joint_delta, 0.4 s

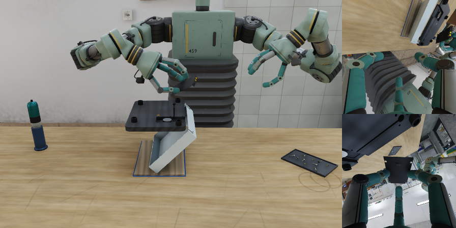R joints 71 48 -59 99 -80 75 80, 511 -96 269, 1 87 -50, -51 44 74, 44, tips 0 -32 146, 25 15 145, -25 14 145. L joints 55 46 -25 114 -113 123 -21, 414 170 268, -8 -68 -73, 75 -52 40, 78, tips 0 47 146, 41 -23 147, -41 -24 146. Torso joints 321. Base. Camera 1416 -90 515, -93 -4 -37, -4 100 -1

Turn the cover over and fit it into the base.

R631430389371403661331498t500501500i499499499m500500500 L656552328494418595411501t500500500i500500500m500500500 B500500500
